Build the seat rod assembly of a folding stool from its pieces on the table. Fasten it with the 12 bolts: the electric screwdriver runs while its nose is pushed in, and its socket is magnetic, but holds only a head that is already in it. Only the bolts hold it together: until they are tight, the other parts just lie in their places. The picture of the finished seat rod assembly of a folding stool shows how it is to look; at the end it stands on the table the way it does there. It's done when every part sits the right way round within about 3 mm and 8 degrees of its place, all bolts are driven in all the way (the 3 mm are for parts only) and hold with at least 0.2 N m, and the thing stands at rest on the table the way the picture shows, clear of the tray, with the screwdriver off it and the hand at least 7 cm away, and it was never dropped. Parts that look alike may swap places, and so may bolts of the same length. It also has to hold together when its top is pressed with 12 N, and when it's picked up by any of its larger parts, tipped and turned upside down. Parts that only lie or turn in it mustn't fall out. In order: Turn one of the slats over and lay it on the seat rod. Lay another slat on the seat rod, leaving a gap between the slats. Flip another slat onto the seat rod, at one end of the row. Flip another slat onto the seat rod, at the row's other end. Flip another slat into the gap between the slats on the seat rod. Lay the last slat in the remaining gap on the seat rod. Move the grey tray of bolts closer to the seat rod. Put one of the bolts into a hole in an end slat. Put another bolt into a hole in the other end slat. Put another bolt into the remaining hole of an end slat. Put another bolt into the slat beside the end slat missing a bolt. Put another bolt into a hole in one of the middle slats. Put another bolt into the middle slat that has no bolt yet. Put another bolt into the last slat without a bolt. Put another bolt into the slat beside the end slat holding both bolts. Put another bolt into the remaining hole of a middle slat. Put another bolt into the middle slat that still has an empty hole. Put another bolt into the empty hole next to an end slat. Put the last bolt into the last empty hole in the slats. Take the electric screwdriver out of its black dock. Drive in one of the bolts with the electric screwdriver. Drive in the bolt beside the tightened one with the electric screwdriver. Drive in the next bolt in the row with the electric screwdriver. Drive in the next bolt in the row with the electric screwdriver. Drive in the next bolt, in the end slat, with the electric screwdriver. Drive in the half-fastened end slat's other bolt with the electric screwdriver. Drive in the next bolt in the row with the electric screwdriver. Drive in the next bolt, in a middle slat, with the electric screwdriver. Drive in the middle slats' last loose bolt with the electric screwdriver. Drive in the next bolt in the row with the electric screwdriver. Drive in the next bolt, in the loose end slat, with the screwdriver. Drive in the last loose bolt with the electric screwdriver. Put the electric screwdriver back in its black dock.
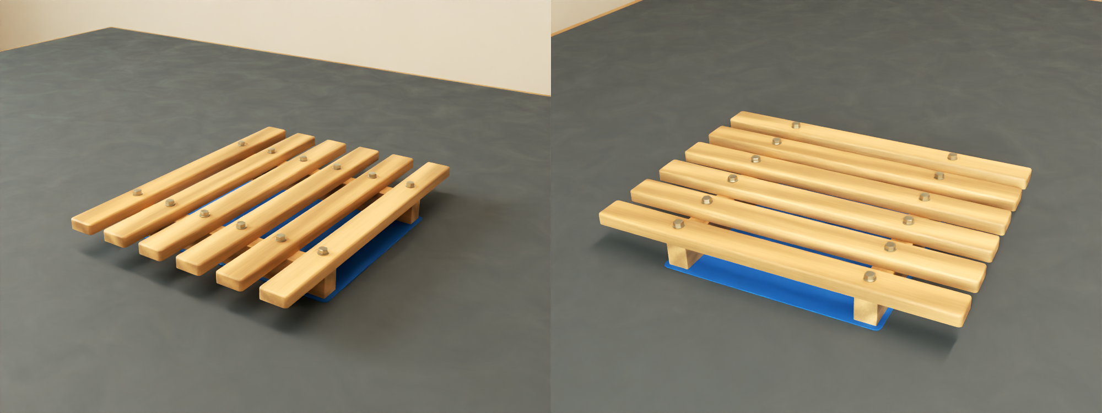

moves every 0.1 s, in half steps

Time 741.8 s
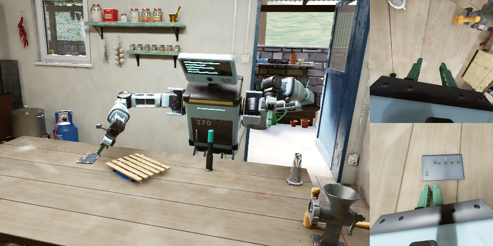C515 R377660648444583508491485598008e404593717 L605596587490591459478458412044e676574639

R543492490514482472500
R545494489514480472500
R547494489514480472500
R547494489514482472500
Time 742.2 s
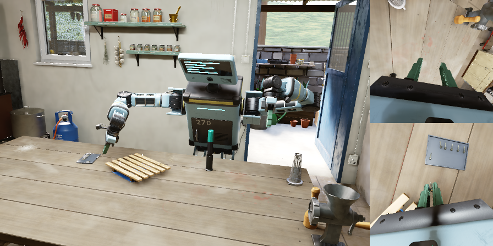C515 R387658645462592510472478594008e404592715 L605596587490591459478458412044e676574639

R547496489514482472500e501486480
R547496489512482472500 Le500502498
R547496491514482472500
R547494493514480472500e502492475
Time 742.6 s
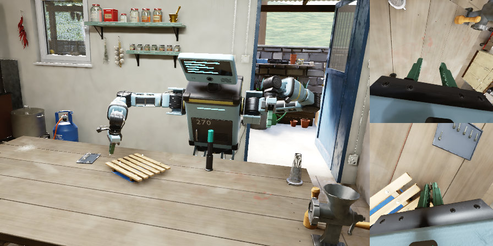C515 R398657643481597516454476586008e404591711 L605596587490591459478458412044e676574639

R547490491512480472500
R545494491514482472500
R545496493514482474500
R545496491514482474500
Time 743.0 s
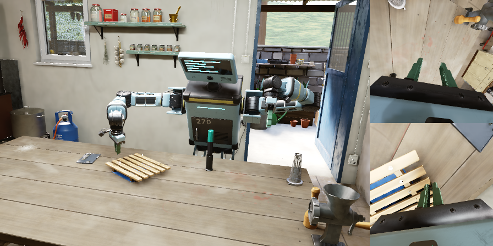C515 R408656641498597525438480576008e405589704 L605596587490591459478458412044e676573639

R545496493514482472500
R545498493512480472500e507496465
R544500494512480472500
R541500492514482472500
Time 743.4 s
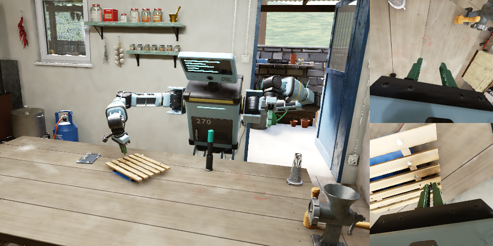C515 R418656640515592535424488564008e407589697 L605596587490591459478458412044e676573639

R540502494512484474500
R536506495511486478500
R528508496508488483500
R520510497506492489500
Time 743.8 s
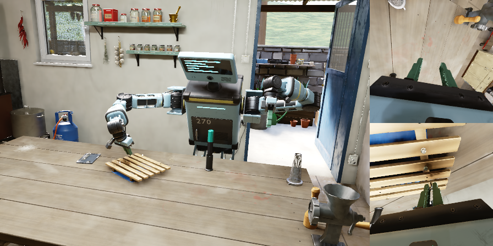C515 R425657639524586544416496555008e409591689 L605596587490591459478458412044e676573639

R514510500503496493500
R508510501501498496500
R502508500
hold
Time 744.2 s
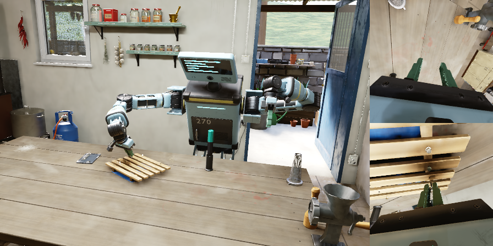C515 R427659639526585546415497553008e409592688 L605596587490591459478458412044e676573639

hold
hold
R500500500
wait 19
R500504500500498500500
R500510498
R502516498500498498500
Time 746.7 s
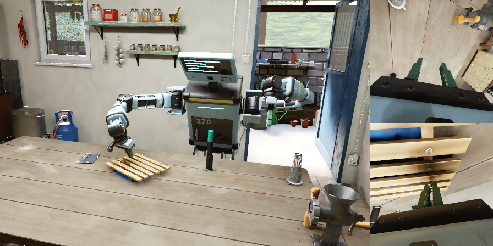C515 R427660638526585546415497553008e410593687 L605596587490591459478458412044e676573639

R502518500500496498500
R502512500
R500506498
R500504498
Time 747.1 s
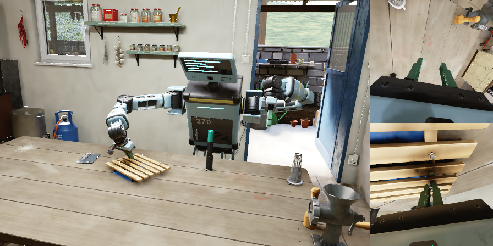C515 R427663638526585546414498551008e410594686 L605596587490591459478458412044e676573639

R500504500
hold
R502502500
R502502500
hold
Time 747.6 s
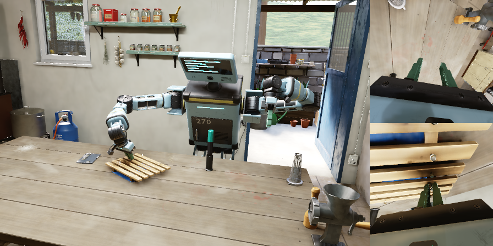C515 R427663638525585546414498551008e410594686 L605596587490591459478458412044e676573639

hold
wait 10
R502504500
R502506500
R502506500
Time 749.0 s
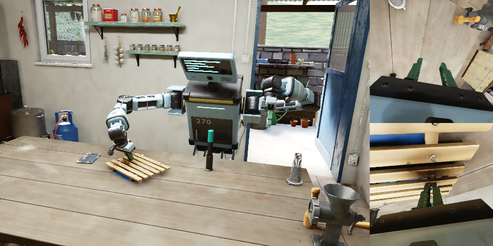C515 R427664638525585546414498551008e410594686 L605596587490591459478458412044e676573639

R502506500498500500515
R502504500498500500506
hold
hold
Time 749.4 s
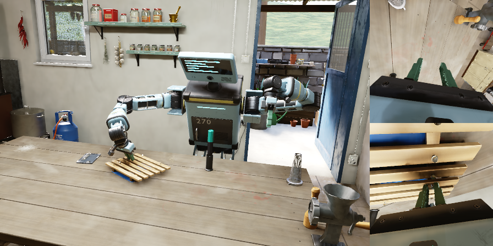C515 R427665638525585546414498551014e410594686 L605596587490591459478458412044e676573639

hold
hold
hold
hold
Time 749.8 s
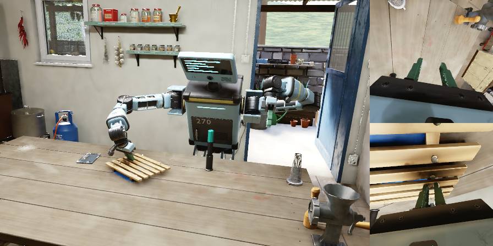C515 R427665638525585546414498551014e410594686 L605596587490591459478458412044e676573639

hold
hold
hold
hold
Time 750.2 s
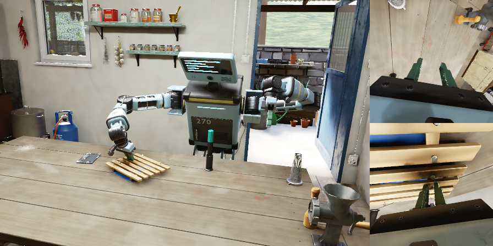C515 R427665638525585546414498551014e410594686 L605596587490591459478458412044e676573639

hold
hold
hold
hold
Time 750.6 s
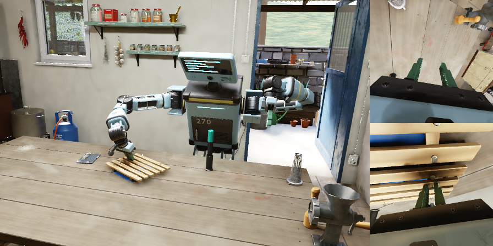C515 R427665638525585546414498551014e410594686 L605596587490591459478458412044e676573639

hold
hold
hold
hold
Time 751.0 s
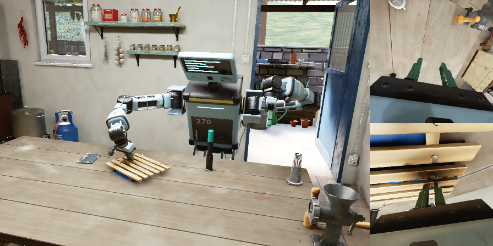C515 R427665638525585546414498551014e410594686 L605596587490591459478458412044e676573639

hold
hold
hold
hold
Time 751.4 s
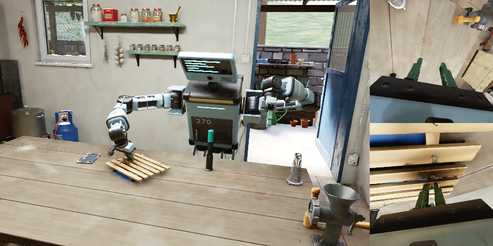C515 R427665638525585546414498551014e410594686 L605596587490591459478458412044e676573639

hold
hold
hold
hold
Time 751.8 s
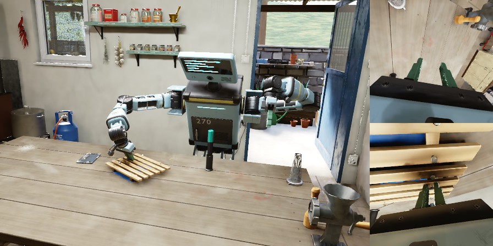C515 R427665638525585546414498551014e410594686 L605596587490591459478458412044e676573639

hold
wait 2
R500496500
R500492500
R500488500
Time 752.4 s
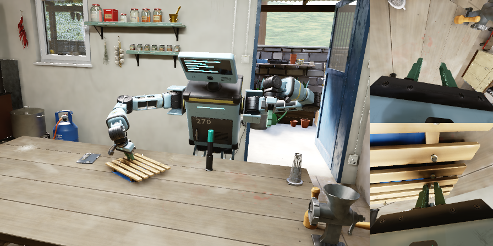C515 R427664638525585546414498551014e410594686 L605596587490591459478458412044e676573639

R498484500500502500500
R492480501499504504500
R484480504497506509500
R477484507494510513500
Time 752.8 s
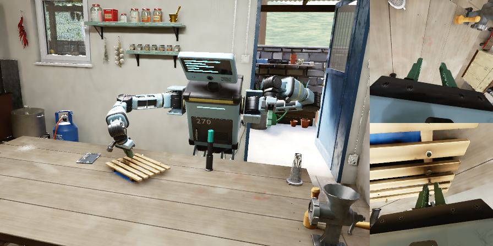C515 R425660638523587544416496554014e409592688 L605596587490591459478458412044e676573639

R471488508492512517500
R463492512489516522500
R458496514488518526500
R454496515488520528500
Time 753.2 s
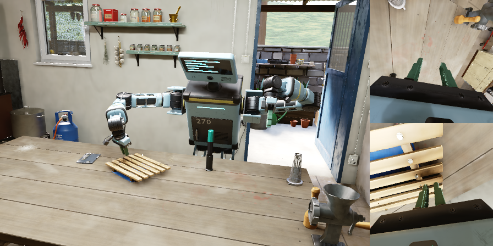C515 R417658641513593535424487564014e406591697 L605596587490591459478458412044e676573639

R451498513488520528500
R451500513486520528500
R451500513486520528500
R453500513486520528500
